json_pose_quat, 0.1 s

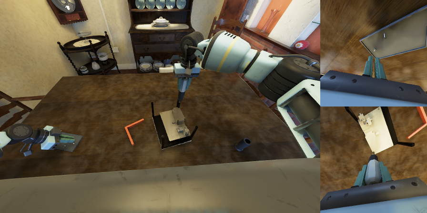R 578 -155 266, -3 1 -100, 0 100 1, 33. L 421 485 46, 24 -37 -90, 83 56 -1, 7. Base. Camera 142 -5 633, 64 -4 -77, -6 -100 0
{"right": {"position": [0.578, -0.155, 0.266], "rotation": [0.014, -0.002, -1.000, -0.004], "gripper": 0.033}, "left": {"position": [0.421, 0.485, 0.046], "rotation": [0.199, 0.456, 0.860, -0.109], "gripper": 0.007}, "base": [0.000, 0.000, 0.000]}

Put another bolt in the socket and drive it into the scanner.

{"right": {"position": [0.577, -0.154, 0.263], "rotation": [0.013, -0.002, -1.000, -0.004], "gripper": 0.023}, "left": {"gripper": 0.009}}
